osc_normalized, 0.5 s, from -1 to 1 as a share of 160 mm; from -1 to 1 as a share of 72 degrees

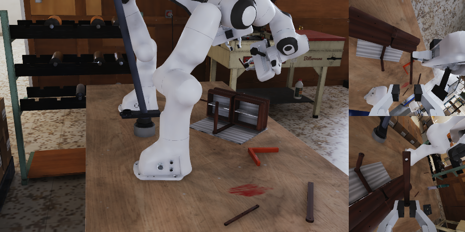R 495 8 312, -75 47 -47, 4 74 68, 8. L 433 36 399, 30 -27 -92, 81 -44 39, 24. Camera -231 -1581 674, 22 91 -34, 98 -22 3

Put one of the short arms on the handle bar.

[0.152, -0.056, -0.311, -0.328, -0.286, -0.123, 1.00, 0.007, 0.591, -0.339, -0.049, 0.138, 0.345, -0.49]
